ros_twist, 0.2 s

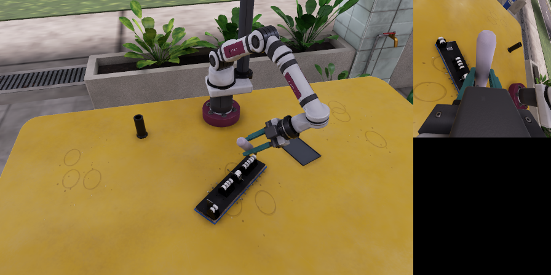R 405 -11 188, -29 -71 -64, -88 -7 47, 30. Camera 1053 -237 860, -73 11 -68, 18 98 -2

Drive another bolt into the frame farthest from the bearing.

twist: {linear: {x: 0.112, y: 0.012, z: -0.083}, angular: {x: 0.66, y: 0.46, z: 0.69}}
gripper: {position: 0.000}
